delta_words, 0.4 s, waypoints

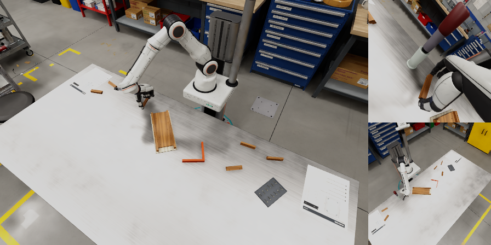R -279 1047 1032, 10 100 -3, 32 0 95, 58, tips 22 13 176, 21 120 178, 9 64 89, -14 61 79, -31 60 72. Base. Camera 1847, 0 78 63, 100 0 0

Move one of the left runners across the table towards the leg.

R left 3 down 17 near 1 cw 1 close 15t500517499i501484499m500500500r500500500l501500500
